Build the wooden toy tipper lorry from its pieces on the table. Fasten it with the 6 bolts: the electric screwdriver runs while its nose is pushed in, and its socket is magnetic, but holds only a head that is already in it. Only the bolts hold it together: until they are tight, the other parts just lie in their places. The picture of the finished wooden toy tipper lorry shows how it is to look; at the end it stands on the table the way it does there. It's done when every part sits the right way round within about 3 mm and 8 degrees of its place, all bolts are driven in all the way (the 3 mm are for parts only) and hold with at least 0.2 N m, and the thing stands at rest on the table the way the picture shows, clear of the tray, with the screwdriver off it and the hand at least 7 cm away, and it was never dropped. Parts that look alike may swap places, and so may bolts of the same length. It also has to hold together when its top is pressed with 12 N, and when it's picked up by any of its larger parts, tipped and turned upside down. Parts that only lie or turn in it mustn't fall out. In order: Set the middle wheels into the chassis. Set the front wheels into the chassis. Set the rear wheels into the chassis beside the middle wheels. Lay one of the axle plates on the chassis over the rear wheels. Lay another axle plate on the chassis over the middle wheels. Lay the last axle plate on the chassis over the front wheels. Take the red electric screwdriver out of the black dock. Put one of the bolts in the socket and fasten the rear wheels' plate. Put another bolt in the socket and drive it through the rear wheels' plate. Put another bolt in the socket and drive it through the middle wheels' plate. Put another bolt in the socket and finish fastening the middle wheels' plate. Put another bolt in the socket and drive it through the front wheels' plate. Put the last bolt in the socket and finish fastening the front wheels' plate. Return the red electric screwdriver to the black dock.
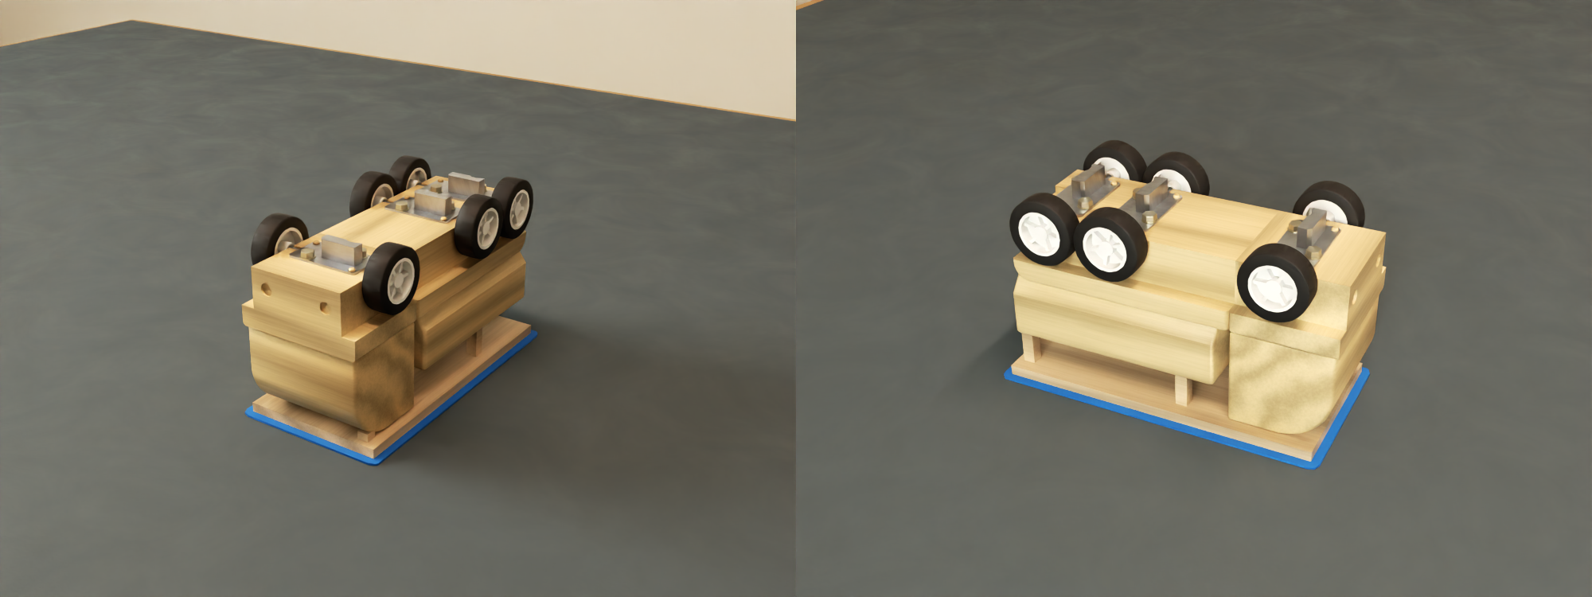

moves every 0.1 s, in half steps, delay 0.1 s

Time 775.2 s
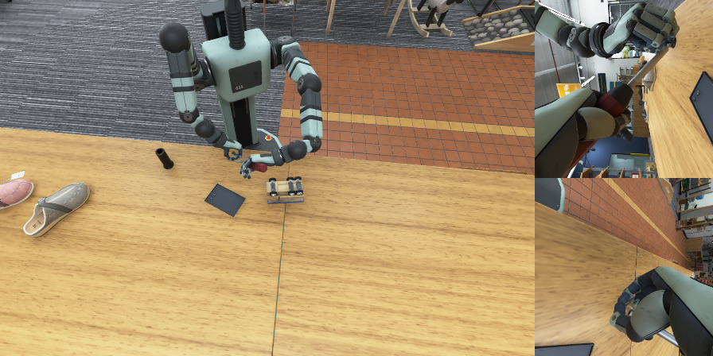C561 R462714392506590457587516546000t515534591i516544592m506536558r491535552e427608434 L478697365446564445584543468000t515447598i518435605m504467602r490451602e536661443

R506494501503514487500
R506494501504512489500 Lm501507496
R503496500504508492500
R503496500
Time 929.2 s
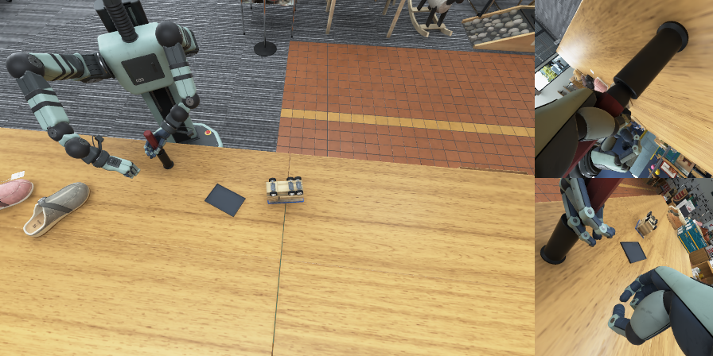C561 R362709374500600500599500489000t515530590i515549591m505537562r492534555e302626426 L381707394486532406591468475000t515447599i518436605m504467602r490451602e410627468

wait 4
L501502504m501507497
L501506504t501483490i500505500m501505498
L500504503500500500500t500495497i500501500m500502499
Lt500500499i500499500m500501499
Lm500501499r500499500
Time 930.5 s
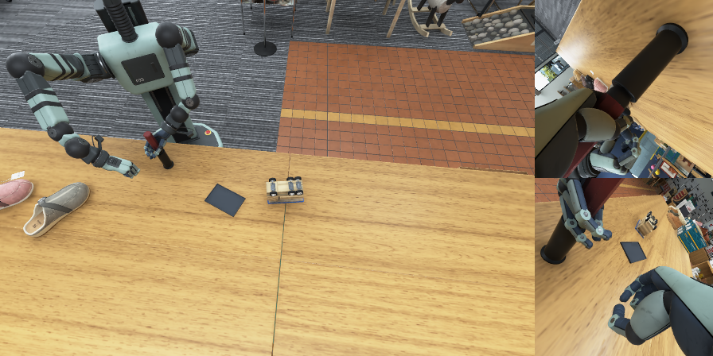C561 R362709374500600500599500489000t515530590i515549591m505537562r492534555e302626426 L381708394486532406591468476000t516450600i518434605m504464602r490449602e410627468

Lt497528504i500488500m499481502r500491500
Lt497531504i499485499m500475502r500490500
Lt498524503i499484499m500484502r500489500
Lt499516501i500491499m500486501r500489500
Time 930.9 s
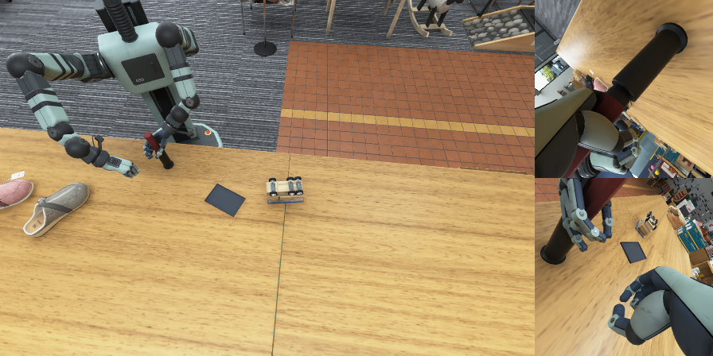C561 R362709374500600500599500489000t515530590i515549591m505537562r492534555e302626426 L381708394486532406591468476028t514473603i518421605m503445604r490440602e410627468

Lt500513501i500495500m500489501r500489500
Lt500512500m500488500r500489500
Lt500512500m500488500r500489500
Lt500512500i500501500m500489500r500489500
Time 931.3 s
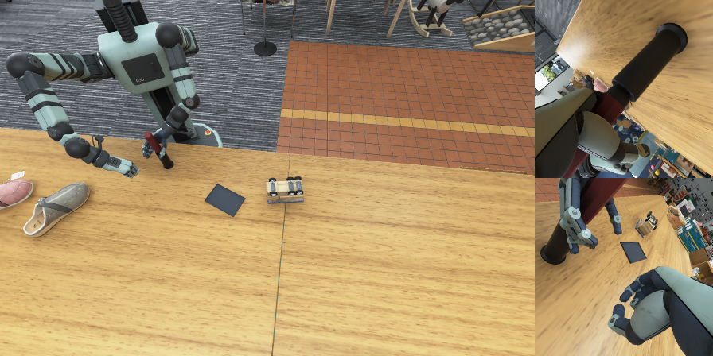C561 R362709374500600500599500489000t515530590i515549591m505537562r492534555e302626426 L381708394486532406591468475061t513493605i518410604m503429605r490426602e410627468

Lt500511499m500489500r500489500
Lt500510499m500489500r500492500
Lt500507499
Li501496499
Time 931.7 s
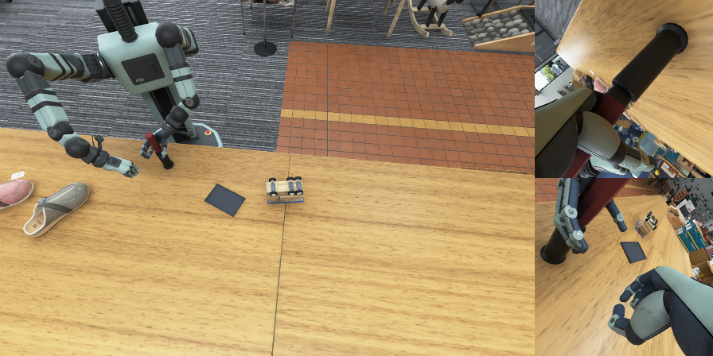C561 R362709374500600500599500489000t515530590i515549591m505537562r492534555e302626426 L381708394486532406591468475080t513506604i517414605m503414605r490412603e410627468

hold
Li501496498
Li500497499
hold
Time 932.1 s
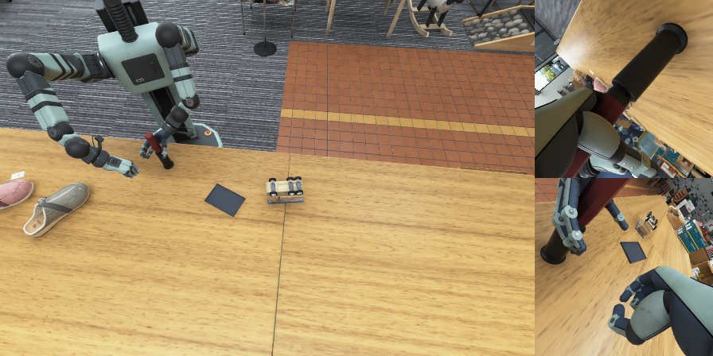C561 R362709374500600500599500489000t515530590i515549591m505537562r492534555e302626426 L381708394486532406591468475081t513510603i518411604m503410605r490410602e410627468

hold
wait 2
Li500501500
hold
Li500501501
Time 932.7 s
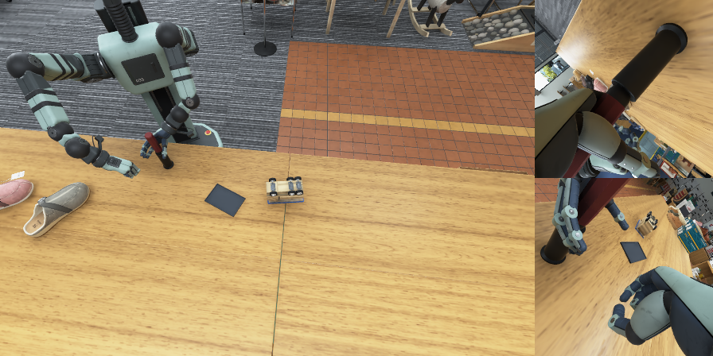C561 R362709374500600500599500489000t515530590i515549591m505537562r492534555e302626426 L381708394486532406591468475081t513510603i518409604m503410605r490410602e410627468

hold
hold
L503498507
L506496526
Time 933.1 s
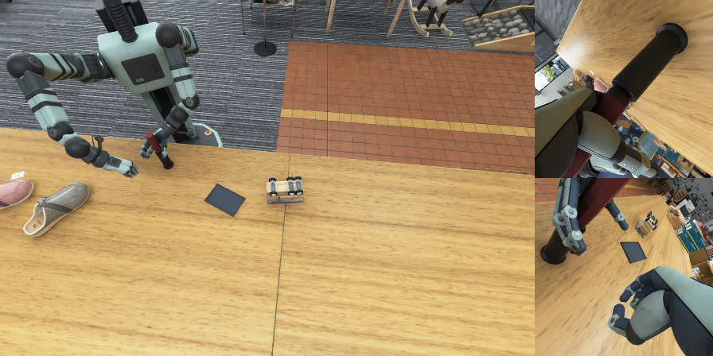C561 R362709374500600500599500489000t515530590i515549591m505537562r492534555e302626426 L381708394486532406591468475081t513511603i518411604m503410605r490410602e410627468

L508494545i500499500
L510490559
L510488566
L510482566
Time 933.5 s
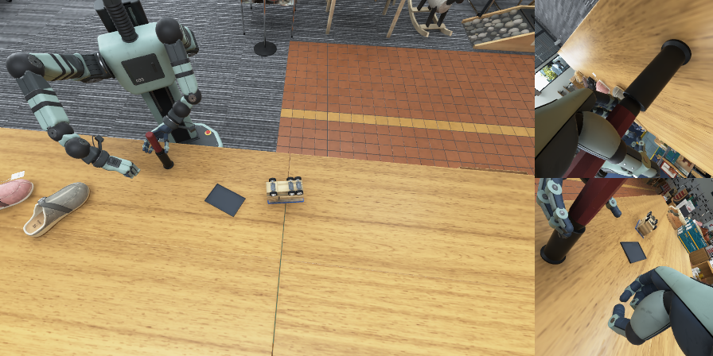C561 R362709374500600500599500489000t515530590i515549591m505537562r492534555e302626426 L382707402486532406591468476081t513511603i518411604m503410605r490410602e410624471

L509478562
L507478553
L506480542
L505488522
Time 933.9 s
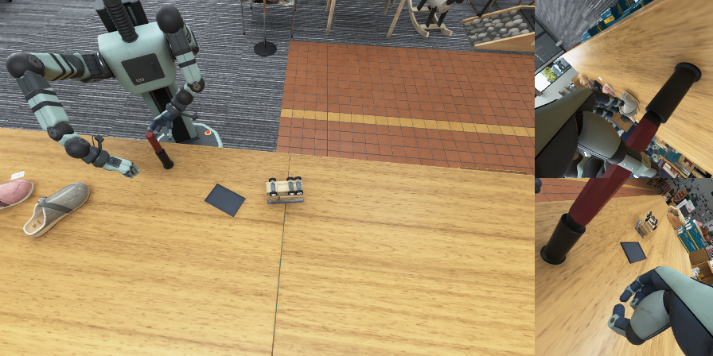C561 R362709374500600500599500489000t515530590i515549591m505537562r492534555e302626426 L384703415486532406591468476081t513510603i518411604m503410605r490410602e412617477

hold
hold
hold
hold
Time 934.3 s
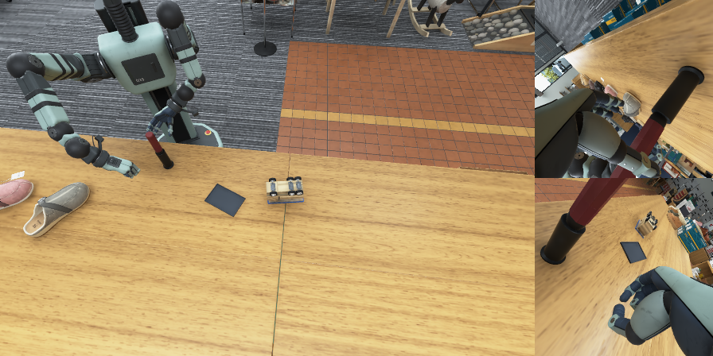C561 R362709374500600500599500489000t515530590i515549591m505537562r492534555e302626426 L384701417486532406591468475081t513510603i518411604m503410605r490410602e412616479

hold
hold
hold
hold
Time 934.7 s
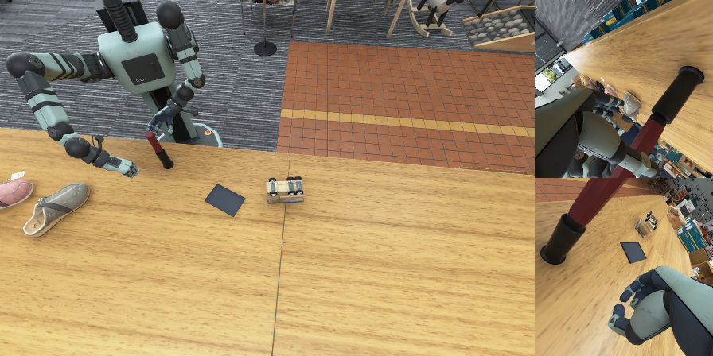C561 R362709374500600500599500489000t515530590i515549591m505537562r492534555e302626426 L384701417486532406591468475081t513510603i518411604m503410605r490410602e412616479

hold
hold
hold
hold
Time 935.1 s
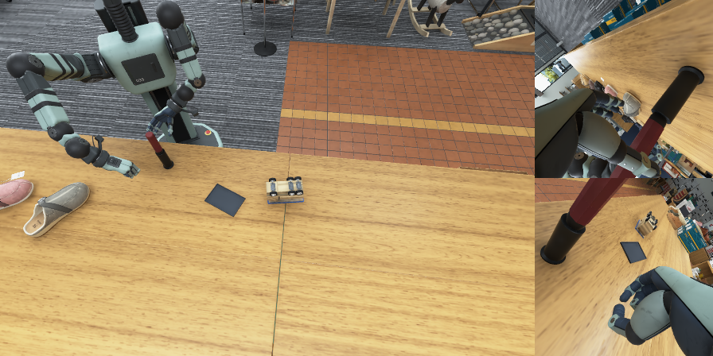C561 R362709374500600500599500489000t515530590i515549591m505537562r492534555e302626426 L384701417486532406591468475081t513510603i518411604m503410605r490410602e412616479

done
